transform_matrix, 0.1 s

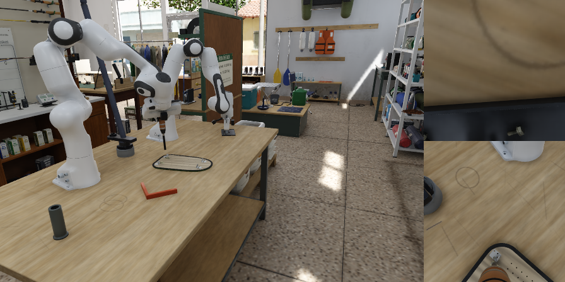R 256 24 234, -38 40 -83, 69 72 3, 33. L 391 619 16, 0 0 -100, -35 94 0, 14. Camera 1134 -1221 605, -40 86 -32, 91 42 -2
right matrix: -0.614 0.691 -0.381 0.256 0.562 0.722 0.404 0.024 0.554 0.033 -0.832 0.234; gripper: 0.033
left matrix: -0.937 -0.350 -0.001 0.391 -0.350 0.937 0.003 0.619 0.000 0.003 -1.000 0.016; gripper: 0.014

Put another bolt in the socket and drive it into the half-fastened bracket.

right matrix: -0.614 0.691 -0.381 0.256 0.562 0.722 0.404 0.024 0.554 0.033 -0.832 0.235; gripper: 0.023
left matrix: -0.937 -0.350 0.000 0.391 -0.350 0.937 0.003 0.619 -0.001 0.002 -1.000 0.016; gripper: 0.011
